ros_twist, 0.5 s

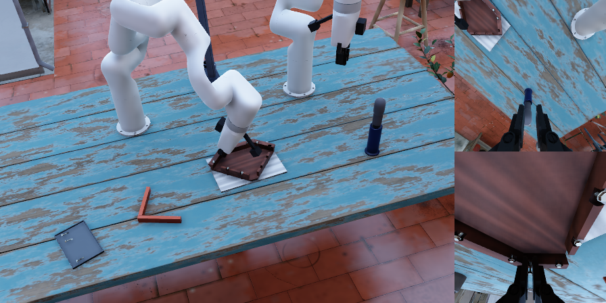R 369 -56 60, -32 -26 -91, 71 -70 -5, 6. L 390 328 338, 0 0 -100, -76 65 0, 17. Camera 1536 -289 1113, -73 15 -67, 27 96 -7

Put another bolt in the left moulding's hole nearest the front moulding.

right_twist: {linear: {x: 0.002, y: 0.000, z: -0.009}, angular: {x: 0.00, y: 0.00, z: 0.00}}
right_gripper: {position: 0.000}
left_twist: {linear: {x: 0.000, y: 0.000, z: 0.000}, angular: {x: 0.00, y: 0.00, z: 0.00}}
left_gripper: {position: 0.017}
